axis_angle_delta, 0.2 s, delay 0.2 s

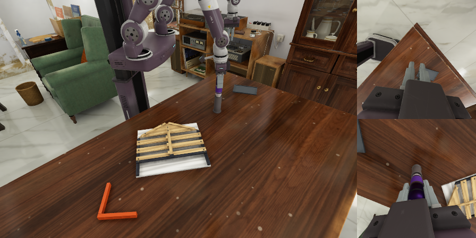R 450 -100 937, 5 1 -100, 21 -98 0, 35. L 449 370 1027, 1 0 -100, 100 10 1, 14. Base. Camera 531 -996 1423, -26 73 -63, 95 30 -5

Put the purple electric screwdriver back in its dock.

right position: -0.1 0.0 0.1; rotation: -0.87 0.50 0.00 0.6; gripper: 5.2
left rotation: 0.90 0.37 0.23 0.1
base: 0.0 0.0 0.0
